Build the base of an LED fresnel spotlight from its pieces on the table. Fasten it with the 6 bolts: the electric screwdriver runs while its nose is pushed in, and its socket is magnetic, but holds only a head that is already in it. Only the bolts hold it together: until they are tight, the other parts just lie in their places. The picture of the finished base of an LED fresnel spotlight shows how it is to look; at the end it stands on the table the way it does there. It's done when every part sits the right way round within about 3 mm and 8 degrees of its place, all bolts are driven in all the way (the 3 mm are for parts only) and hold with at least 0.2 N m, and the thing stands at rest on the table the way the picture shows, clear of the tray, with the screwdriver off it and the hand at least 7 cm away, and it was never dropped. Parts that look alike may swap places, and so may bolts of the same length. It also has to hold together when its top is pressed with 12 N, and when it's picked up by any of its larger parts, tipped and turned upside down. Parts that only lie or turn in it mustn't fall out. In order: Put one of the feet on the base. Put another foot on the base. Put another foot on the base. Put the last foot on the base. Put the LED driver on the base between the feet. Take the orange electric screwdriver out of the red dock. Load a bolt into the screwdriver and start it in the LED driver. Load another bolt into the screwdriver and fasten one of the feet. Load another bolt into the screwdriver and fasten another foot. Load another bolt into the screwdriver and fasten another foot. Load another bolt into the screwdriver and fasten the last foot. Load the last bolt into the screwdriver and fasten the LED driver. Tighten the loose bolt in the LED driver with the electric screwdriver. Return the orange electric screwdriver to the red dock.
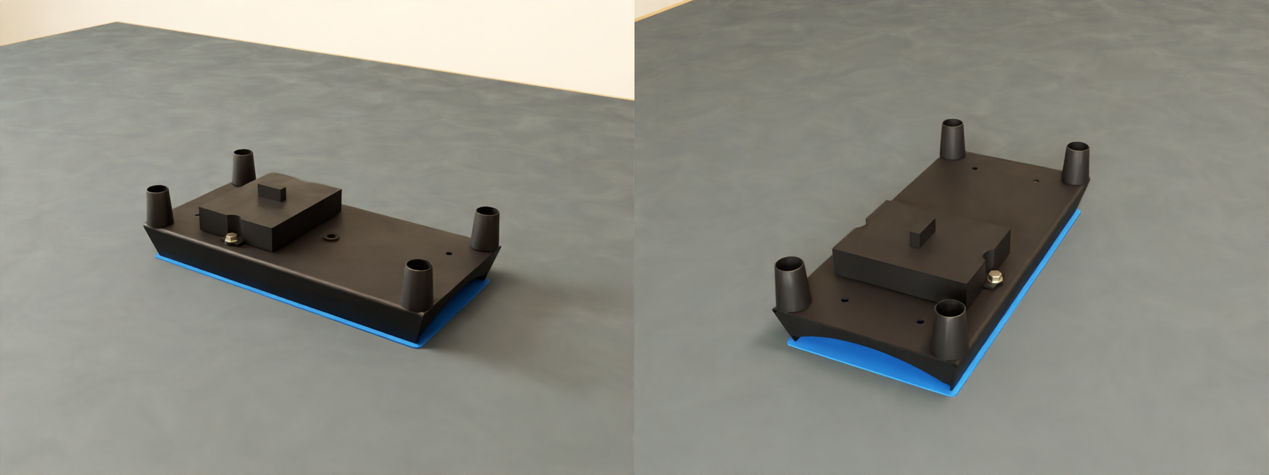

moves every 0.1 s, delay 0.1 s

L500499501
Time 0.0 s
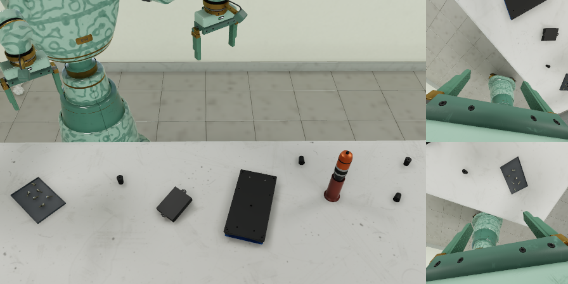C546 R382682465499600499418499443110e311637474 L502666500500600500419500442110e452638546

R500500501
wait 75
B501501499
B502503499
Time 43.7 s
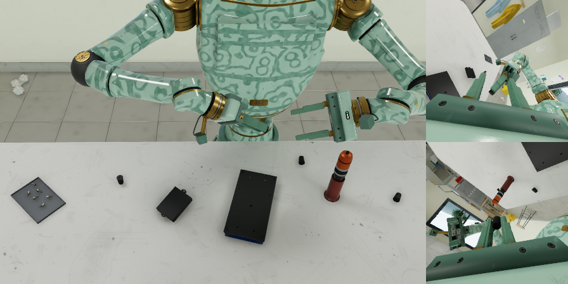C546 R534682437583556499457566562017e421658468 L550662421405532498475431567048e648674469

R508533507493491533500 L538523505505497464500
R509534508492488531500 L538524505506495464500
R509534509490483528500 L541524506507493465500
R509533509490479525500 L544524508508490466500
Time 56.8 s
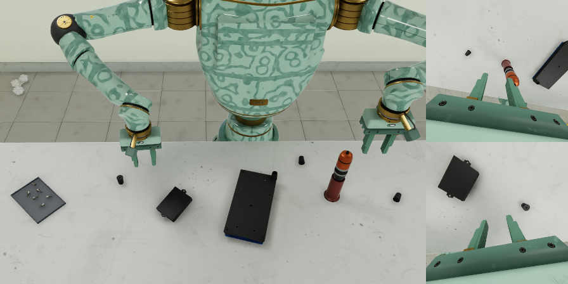C546 R449729448500600500401500489040e403646497 L606695431500600500400500499040e663643476

R460511501500505500500
R471519501500503500500
R482522501500502501500
R493518500
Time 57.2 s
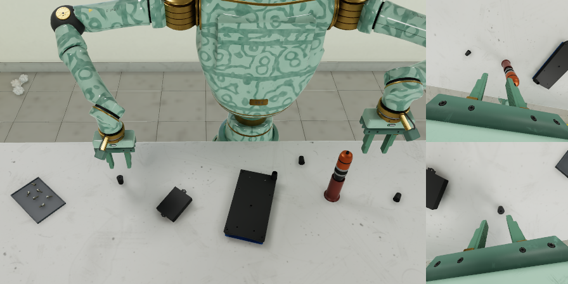C546 R432734449500600500400500496040e401646506 L606695431500600500400500499040e663643476

R499511500
R500505501
hold
hold
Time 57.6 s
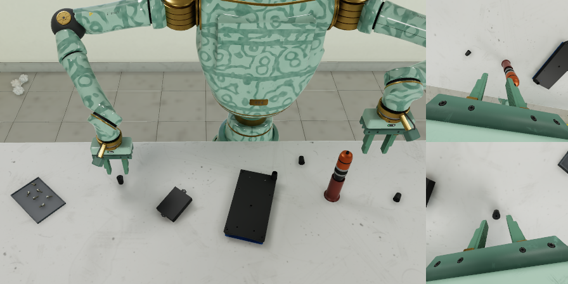C546 R430740449499600500400499497040e401647504 L606695431500600500400500499040e663643476

hold
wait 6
R500503500500500500493
R501511498
R501516498
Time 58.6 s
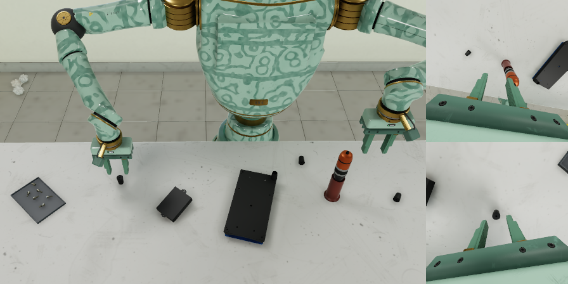C546 R430740449499600500400499497033e401648504 L606695431500600500400500499040e663643476

R501515499
R501510500
R501504500
hold
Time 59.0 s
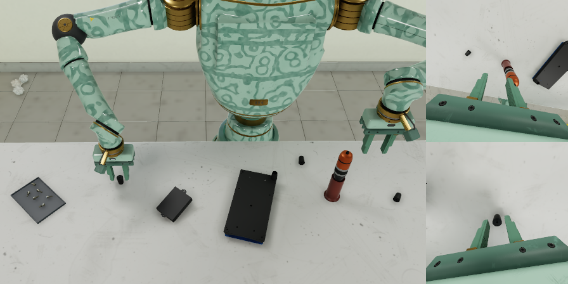C546 R430747448499600500400499497033e403650500 L606695431500600500400500499040e663643476

hold
R500500501500500500466
hold
hold
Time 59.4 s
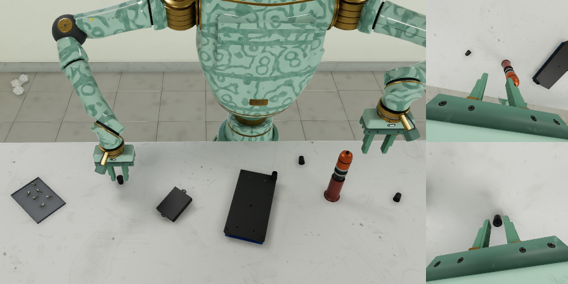C546 R430747448499600500400499497028e403650500 L606695431500600500400500499040e663643476

hold
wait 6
R499496500 L496498501500498501500
R499489500 L489494502500492504500
R502479500 L480489502501485509503
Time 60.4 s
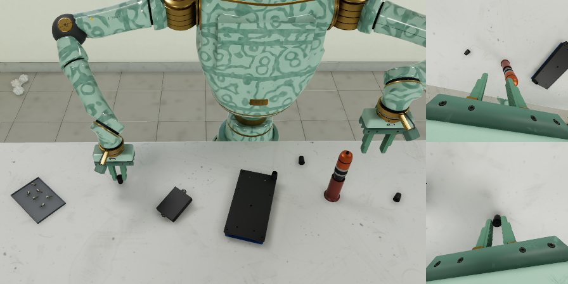C546 R430746448499600500400499497019e402649500 L605694431499600500400499498040e663642476

R509468499500497498500 L472485503502478514500
R519464498500493496500 L467483503504475518494
R530467497500489494500 L464481503506476523500
R538471495500486493500 L464480502507478527500
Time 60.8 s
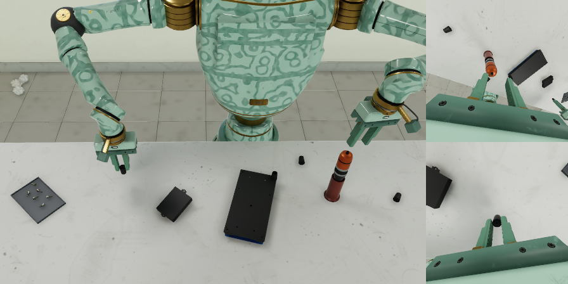C546 R436732448503600499401503490019e401647504 L592687431476597501410478464037e663641476

R542472494499484492500 L465480503508482530500
R543472494498484491500 L467481504508486532500
R543472494498484491500e504494484 L469481504507490534500
R542472493498485490500 L472481503506494535497
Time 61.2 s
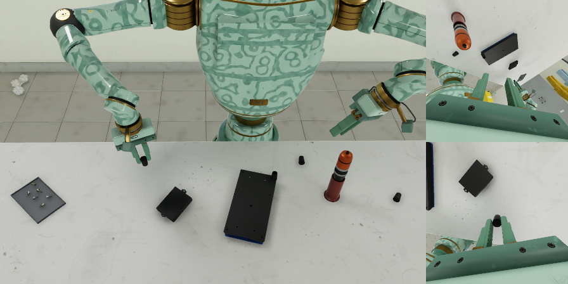C546 R454720445515599500407514467019e402646500 L577679432436577501439449439037e666645480

R544471493497486487500 L475481502505496537500
R545472494496488485500 L475481501504497537500
R545471494496490482500 L473480501504498536500e496540506
R546470494496491480500e504496489 L470482501503498533500e488551501
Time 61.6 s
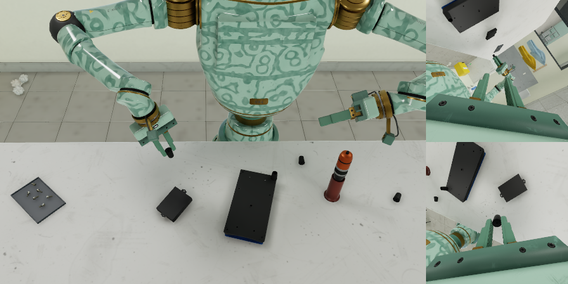C546 R474707442534594500420529448019e404644494 L566670433406533500476431432034e668654486

R546469493496492478500 L468487500503498525500e481549496
R546467492496493475500 L470491500502499517500e478540493
R545468493496495472500 L478495501
R544467493496496470500 L486498501500500503500e490513496
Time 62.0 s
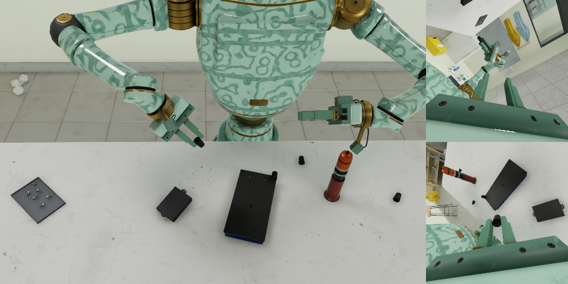C546 R494693439564577501441550437019e406643488 L553665433400501500499430429034e660674484

R544465494496497469500
R543465494496499468500
R544465493496499467500e510531488
R543467492497500468500e516543485
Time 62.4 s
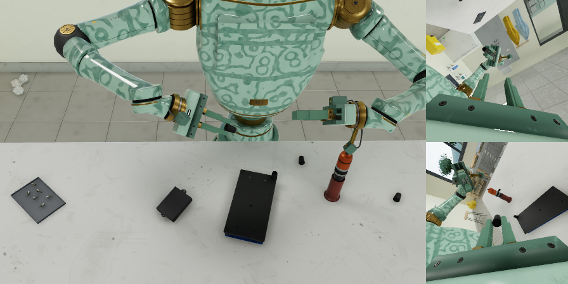C546 R514678437592540501472567431019e409648484 L551665433400500500500429429034e658677483

R543472492498501472500e522550484 L500500500
R541478494498501478500e527550484
R537485496499501486500e527540486
R530492498499501493500e523527488
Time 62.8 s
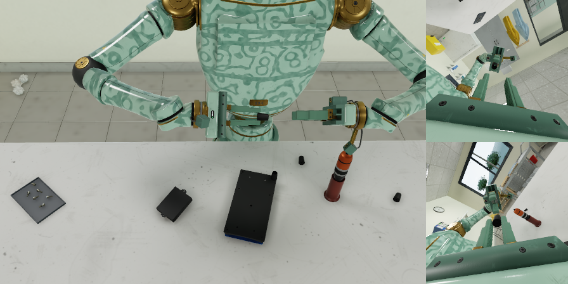C546 R532667434600505502498570429019e418667477 L551665432400500500500429429034e658677483

R521498499
R512500499
R505500500e504504498
hold
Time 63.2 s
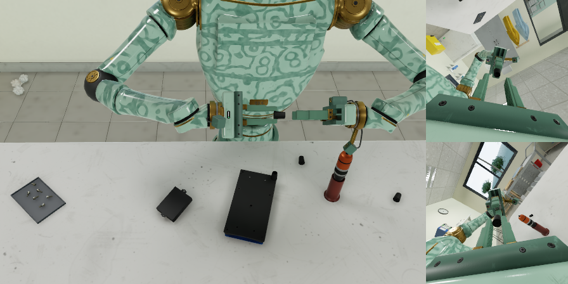C546 R540666433600501501500570428019e425674472 L551665433400500500500429429034e658677483

hold
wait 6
L498500501
L494500501500500501500
L490500500500501503500e490512497
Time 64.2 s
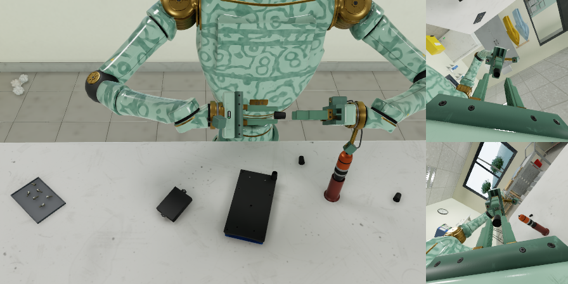C546 R540666434600501501500570428019e425675472 L550665433400500500500429429034e658677483

L488501500
L488501500500500502500e489512496
L489499501
L491498501
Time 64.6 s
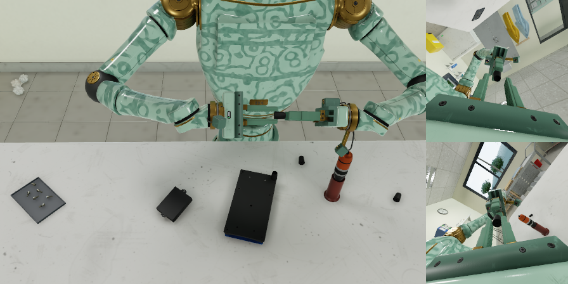C546 R540666433600501501500570428019e425675472 L546665433400497501502429429034e653682481

L492499500
L493500500
L496499500
hold
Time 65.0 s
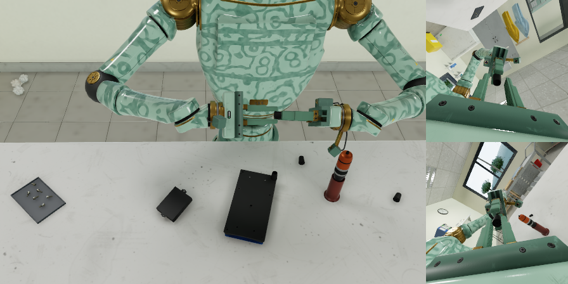C546 R540666434600501501500570428019e425675472 L542665432400496500502429429034e651683479

hold
L500500501500500500466
hold
hold
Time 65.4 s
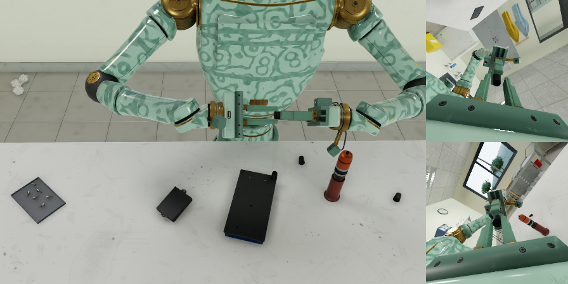C546 R540666433600501501500570428019e425675472 L542665433400496500502430429017e651683479

hold
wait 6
R500499500500500500526
hold
hold
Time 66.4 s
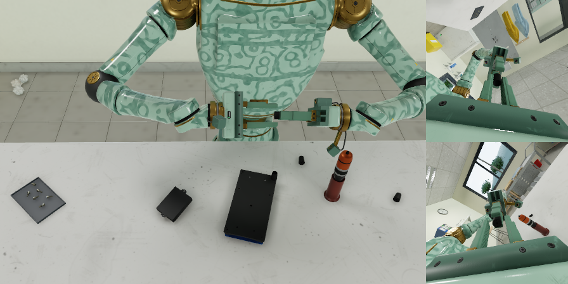C546 R540666433600501500500570429045e425675472 L542665433400496500502430429017e651683479

R500500501
R500497498
R500491492e505502496
R502486485
R506483480
